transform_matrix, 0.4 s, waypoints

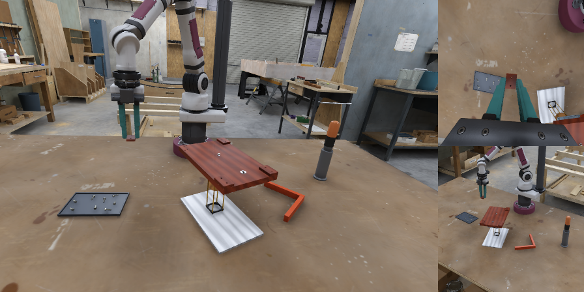R 255 -196 168, 0 -1 -100, -11 99 -1, 23. Camera 910 -54 407, -91 16 -38, 15 99 7
matrix: -0.994 -0.108 -0.002 0.255 -0.108 0.994 -0.011 -0.196 0.003 -0.010 -1.000 0.168; gripper: 0.023

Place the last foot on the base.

matrix: -0.948 -0.318 -0.002 0.332 -0.318 0.948 0.003 -0.082 0.001 0.003 -1.000 0.204; gripper: 0.017
